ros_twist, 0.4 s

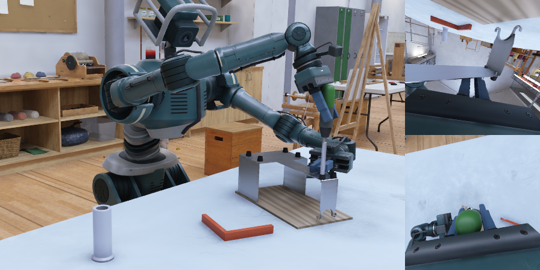R 660 -98 283, 47 5 -88, 9 -100 -1, 32. L 613 -51 130, 9 -99 -5, 100 9 -1, 11. Base. Camera 1180 -1194 465, -63 75 -20, 76 65 2

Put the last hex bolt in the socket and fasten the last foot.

right_twist: {linear: {x: 0.004, y: 0.002, z: 0.001}, angular: {x: 0.00, y: 0.00, z: 0.00}}
right_gripper: {position: 0.000}
left_twist: {linear: {x: 0.000, y: 0.000, z: 0.000}, angular: {x: 0.00, y: 0.00, z: 0.00}}
left_gripper: {position: 0.011}
cmd_vel: {linear: {x: 0.000, y: 0.000}, angular: {z: 0.000}}
